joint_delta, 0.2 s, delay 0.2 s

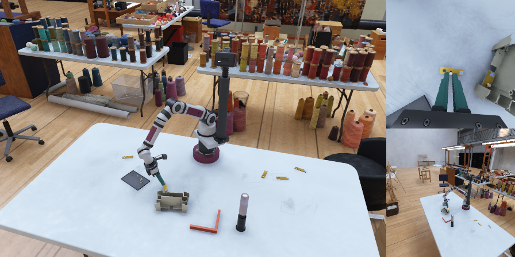R joints -14 50 89 -8 69 -1, 361 131 39, -33 8 -94, 20 98 2, 8. Camera 774 1251 1174, -40 -73 -55, -88 48 0

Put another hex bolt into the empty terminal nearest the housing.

R497510512513481502492
